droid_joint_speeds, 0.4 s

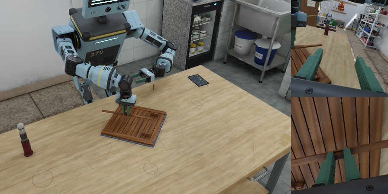R joints 120 18 -103 64 -83 79 92, 627 -133 88, -1 0 -100, -73 -68 1, 17. L joints 74 49 -66 109 -28 35 -93, 447 43 168, 0 -100 0, -100 0 0, 60. Torso joints 380. Base. Camera 1790 -829 1143, -67 48 -57, 57 82 3

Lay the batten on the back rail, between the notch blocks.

[-0.15, -0.48, 0.03, -0.70, 0.01, -0.01, -0.02, 1.00, 0.00, 0.00, 0.00, 0.00, 0.00, 0.00, 0.00, 0.46, 0.000, 0.000, 0.000, 0.000]
